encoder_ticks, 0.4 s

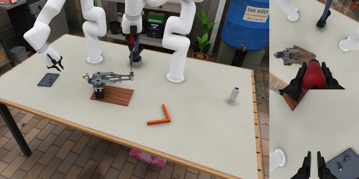R joints 2 1 -21 135 18 66 -87, 397 -389 119, -22 37 -90, 79 -47 -39, 15. L joints 5 -18 19 109 24 101 55, 314 95 383, -32 -19 -93, -51 86 0, 37. Camera 1285 499 881, -72 -28 -64, -37 93 0
2066,2056,1805,3583,2249,2797,1057,15,2102,1838,2268,3290,2319,3201,2675,37

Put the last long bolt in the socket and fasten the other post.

2106,2113,1828,3562,2026,2676,1385,15,2101,1833,2264,3305,2315,3195,2666,28
